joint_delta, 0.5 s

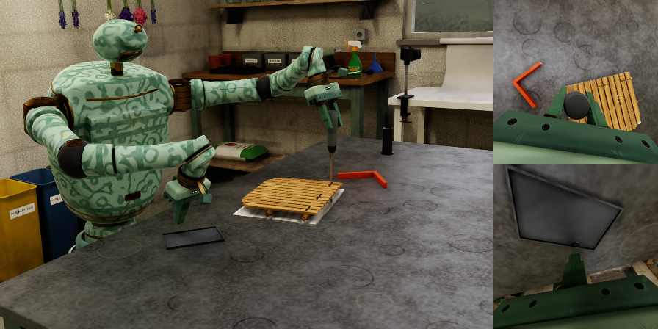R joints 95 17 -80 70 149 -137 -74, 537 -102 804, -43 -1 -90, 2 -100 0, 0. L joints 104 58 -64 82 113 -109 52, 653 413 981, 42 -3 -91, -7 -100 0, 34. Torso joints 175. Base. Camera 1631 -921 1314, -69 68 -26, 71 71 -4

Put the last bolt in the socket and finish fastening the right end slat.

R496497503494492501495500 L501500500500501499501490
